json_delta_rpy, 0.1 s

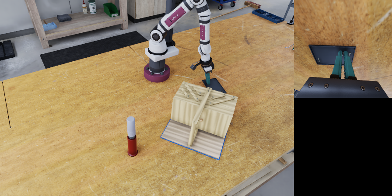R 242 227 17, 10 25 -96, -93 37 0, 6. Camera 1007 -669 880, -64 38 -67, 50 86 1

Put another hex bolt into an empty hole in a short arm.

{"arm": {"position": {"x": -0.2, "y": -0.3, "z": 7.2}, "rotation": {"roll": 0.3, "pitch": -0.4, "yaw": 0.0}, "grip": 0.00}}
